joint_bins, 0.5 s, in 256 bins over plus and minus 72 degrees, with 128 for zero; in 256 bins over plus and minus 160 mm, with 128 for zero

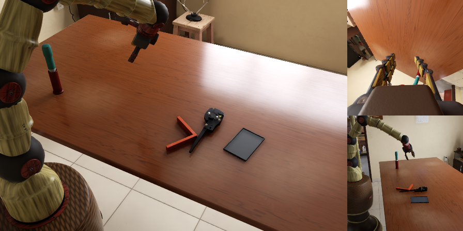R joints -17 6 23 93 48 55 34, 550 336 250, 0 64 -77, -70 -55 -46, 61. Torso joints 80. Base. Camera 56 -720 901, 41 64 -65, 84 -54 0

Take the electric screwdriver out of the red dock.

101 129 119 121 96 128 156 117 128 128 128 128
